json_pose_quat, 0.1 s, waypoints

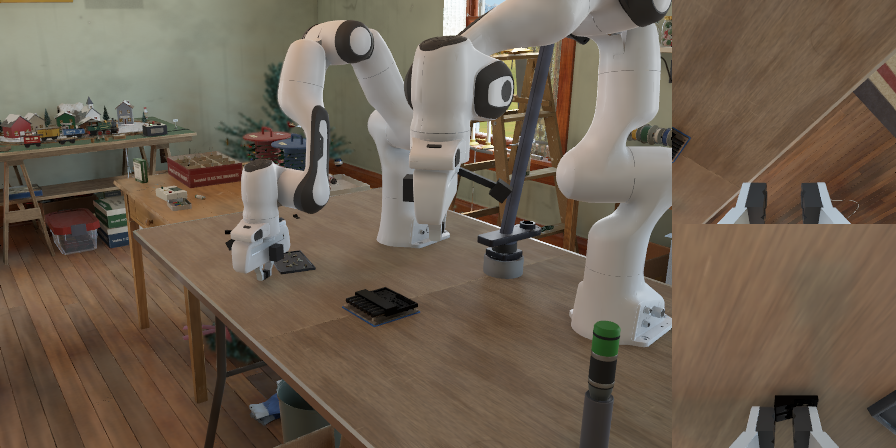R 546 -285 23, 0 0 -100, -87 -49 0, 11. L 558 391 321, 0 0 -100, 74 67 1, 22. Camera 1202 1146 635, -50 -82 -30, -85 52 -2
{"right": {"position": [0.546, -0.285, 0.023], "rotation": [0.000, -0.862, 0.507, 0.000], "gripper": 0.011}, "left": {"position": [0.558, 0.391, 0.321], "rotation": [0.001, 0.407, 0.913, 0.003], "gripper": 0.022}}

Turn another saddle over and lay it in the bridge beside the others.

{"right": {"position": [0.526, -0.257, 0.039], "rotation": [0.000, -0.920, 0.392, 0.000], "gripper": 0.007}, "left": {"rotation": [0.000, 0.410, 0.912, 0.001]}}
